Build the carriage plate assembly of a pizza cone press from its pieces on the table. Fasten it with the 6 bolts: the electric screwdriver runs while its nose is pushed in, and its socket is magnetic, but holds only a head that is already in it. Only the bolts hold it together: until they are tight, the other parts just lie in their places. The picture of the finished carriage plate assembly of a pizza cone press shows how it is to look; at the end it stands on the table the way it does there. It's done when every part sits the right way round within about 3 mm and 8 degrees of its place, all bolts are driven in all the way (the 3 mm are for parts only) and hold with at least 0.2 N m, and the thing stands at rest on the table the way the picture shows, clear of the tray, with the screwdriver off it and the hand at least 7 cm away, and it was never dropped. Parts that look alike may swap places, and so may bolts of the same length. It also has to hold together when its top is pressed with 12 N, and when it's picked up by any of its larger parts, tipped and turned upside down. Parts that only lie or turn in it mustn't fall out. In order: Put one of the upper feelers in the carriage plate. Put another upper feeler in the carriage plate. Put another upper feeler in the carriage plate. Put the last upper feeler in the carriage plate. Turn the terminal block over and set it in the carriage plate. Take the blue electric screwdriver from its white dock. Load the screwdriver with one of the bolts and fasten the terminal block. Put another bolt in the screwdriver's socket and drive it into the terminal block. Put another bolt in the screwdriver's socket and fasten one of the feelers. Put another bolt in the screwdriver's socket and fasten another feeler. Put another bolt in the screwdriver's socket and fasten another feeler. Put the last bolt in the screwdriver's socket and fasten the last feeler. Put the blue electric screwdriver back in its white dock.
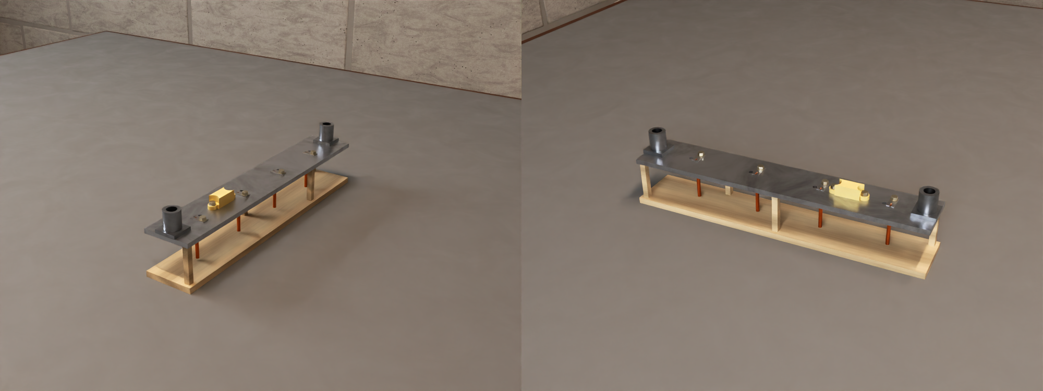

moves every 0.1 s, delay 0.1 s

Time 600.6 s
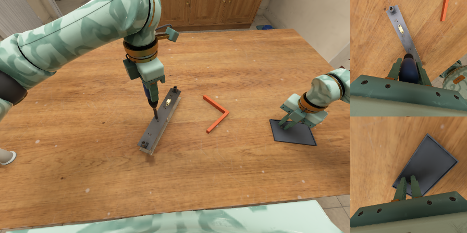C558 R606629320502600500564499423011e634544260 L483583320501600501550500413036e417548297

R501501501501494500500 L500500500
R500501500
L500500499
L500501499
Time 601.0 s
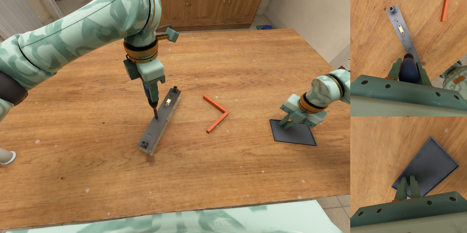C558 R606629320502600501569500427010e634544260 L483583320501600501550500413036e417549297

R500500499500500500490
L499500499
hold
hold
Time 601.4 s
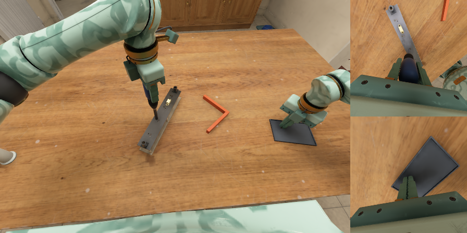C558 R606629320502600501569500427002e634544260 L483584320501600501550500413036e417549297

hold
hold
hold
hold
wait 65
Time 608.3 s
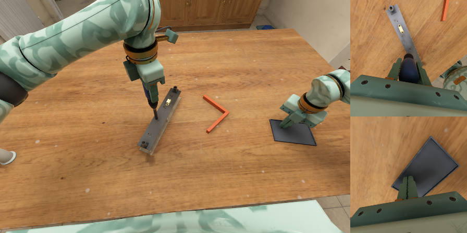C558 R606629320502600501569500427002e634544260 L483584320501600501550500413036e417549297

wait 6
R500498500 L500501500
R500495500 L500502500
R496490500499500501500 L500504499
R491486500498501503500 L500505499
R483485501497501504500 L500505500
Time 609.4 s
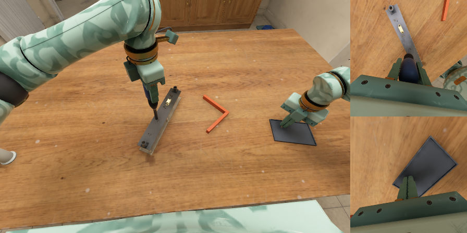C558 R605627320501600500569500427002e634543260 L483584320501600501550500413036e417550297

R473488501496501505500e496497511 L500504500
R464491502496501506500
R459494503495501507500
R457496503495501507500
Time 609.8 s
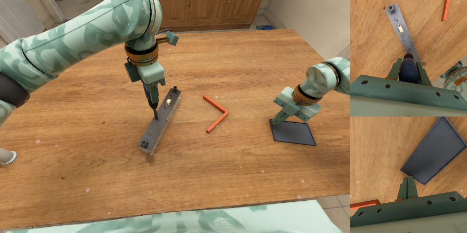C558 R593622321493600495567501426002e632543264 L483585320501600501550500413036e417550297

R457496503495501507500
R457495503495502507500
R457495503495502507500
R457496503495501507500e485503523 L500504500
